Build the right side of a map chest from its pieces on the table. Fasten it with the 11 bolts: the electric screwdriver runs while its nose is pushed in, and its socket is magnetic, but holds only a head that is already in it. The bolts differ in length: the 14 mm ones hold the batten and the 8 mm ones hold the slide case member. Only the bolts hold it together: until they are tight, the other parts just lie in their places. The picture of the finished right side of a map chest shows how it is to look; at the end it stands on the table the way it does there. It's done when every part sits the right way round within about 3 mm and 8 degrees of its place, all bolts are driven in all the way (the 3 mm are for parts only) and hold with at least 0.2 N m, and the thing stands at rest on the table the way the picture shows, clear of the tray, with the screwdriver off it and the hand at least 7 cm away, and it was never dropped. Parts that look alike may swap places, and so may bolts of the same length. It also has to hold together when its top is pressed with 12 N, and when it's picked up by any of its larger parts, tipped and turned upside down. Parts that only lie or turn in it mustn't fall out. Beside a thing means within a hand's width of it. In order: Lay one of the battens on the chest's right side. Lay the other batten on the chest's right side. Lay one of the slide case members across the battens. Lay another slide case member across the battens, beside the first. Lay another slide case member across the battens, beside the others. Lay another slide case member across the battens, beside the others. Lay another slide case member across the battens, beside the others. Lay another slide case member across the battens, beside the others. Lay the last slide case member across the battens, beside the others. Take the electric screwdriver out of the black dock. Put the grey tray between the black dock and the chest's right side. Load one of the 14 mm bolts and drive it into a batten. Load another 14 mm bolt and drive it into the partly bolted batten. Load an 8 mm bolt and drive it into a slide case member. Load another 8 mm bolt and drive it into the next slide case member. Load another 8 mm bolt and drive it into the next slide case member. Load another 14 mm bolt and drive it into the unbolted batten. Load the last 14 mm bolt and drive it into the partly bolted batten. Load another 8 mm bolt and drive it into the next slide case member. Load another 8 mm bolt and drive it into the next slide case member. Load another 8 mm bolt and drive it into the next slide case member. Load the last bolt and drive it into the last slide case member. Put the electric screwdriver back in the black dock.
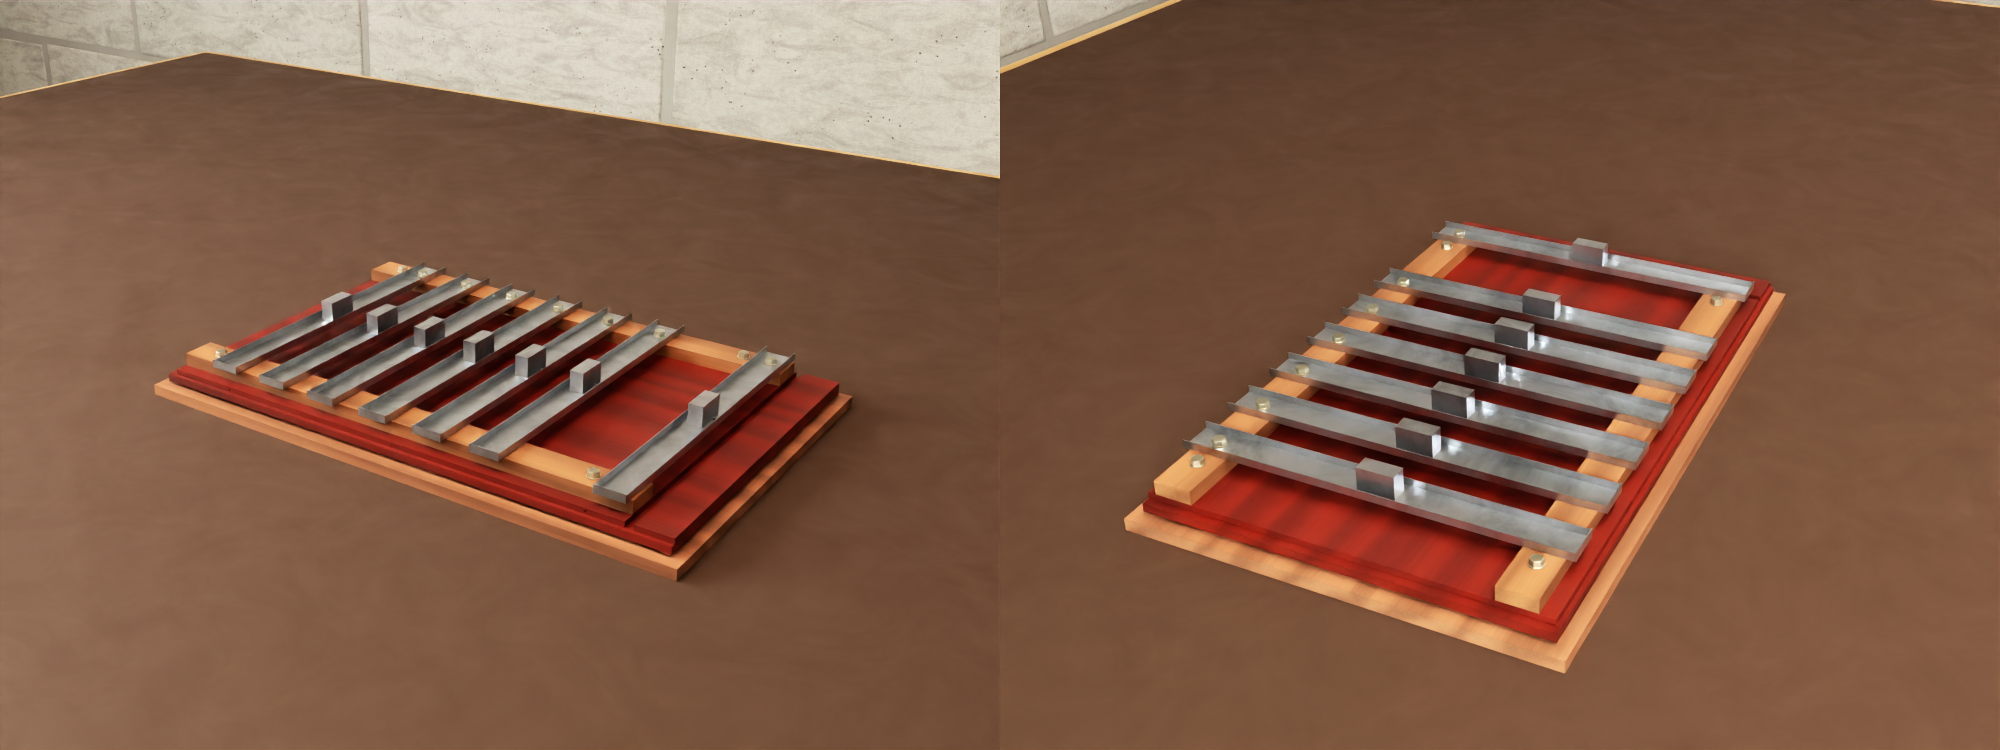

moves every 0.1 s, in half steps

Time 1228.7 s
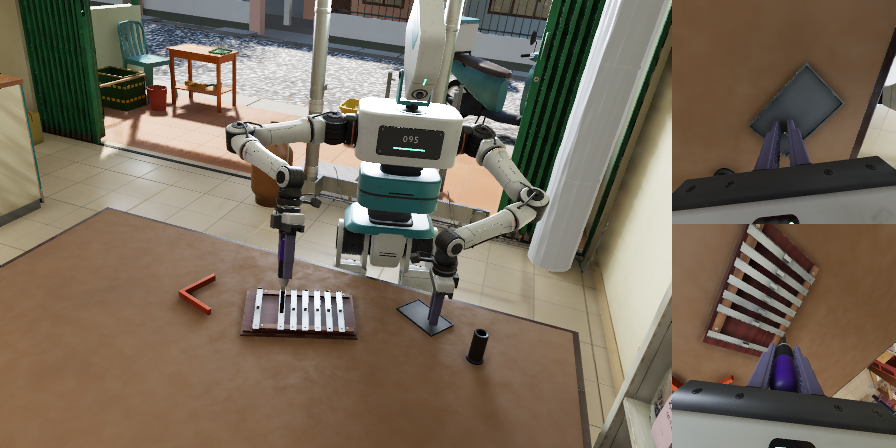C528 R486696545501592461539463416030e442630633 L596733556500600500503500600013e660648591

L500486500
L500482500
L498484501
hold
hold
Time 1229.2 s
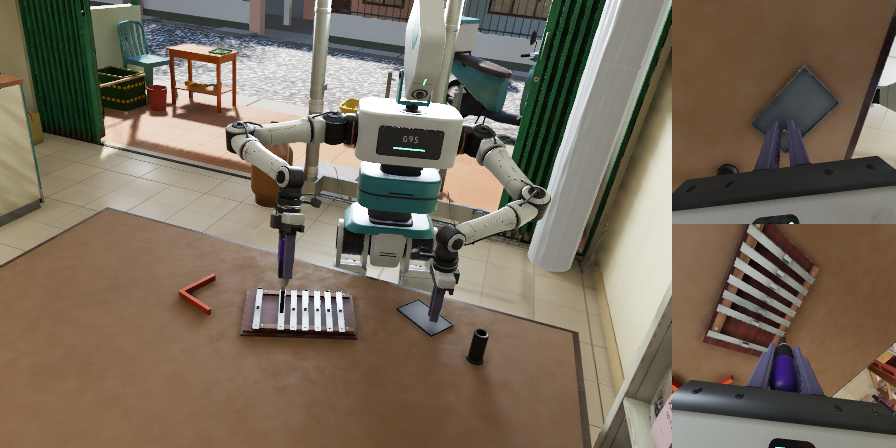C528 R486696545501592461539463416030e442630633 L595730556500600500503500600013e660647591

hold
L500498500
hold
hold
L500500500500500500497
L507500502500488500500
